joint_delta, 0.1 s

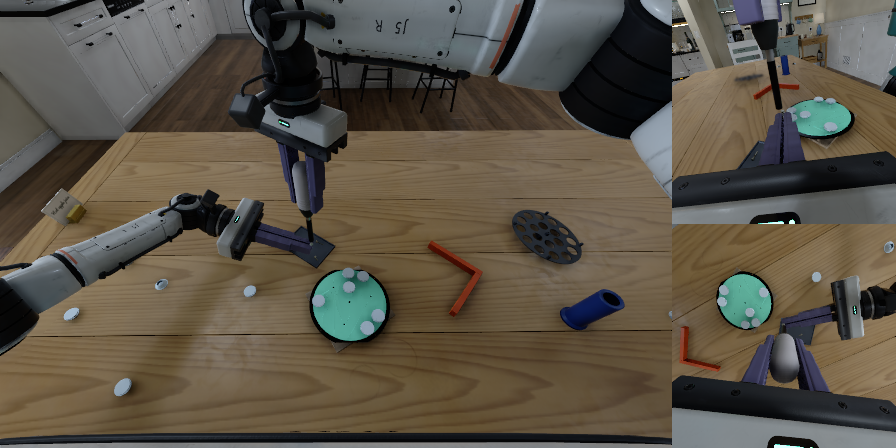R joints 104 1 -95 72 -75 90 -74, 468 51 224, 0 0 -100, 57 82 0, 33. L joints 50 39 -69 67 -35 71 -103, 466 63 84, -18 -96 -24, -98 18 0, 2. Torso joints 336. Base. Head 0 50. Camera 147 0 540, 64 0 -77, 0 -100 0

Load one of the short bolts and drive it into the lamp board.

R499504499514499497510467 L500500500501500500500499 B500500500
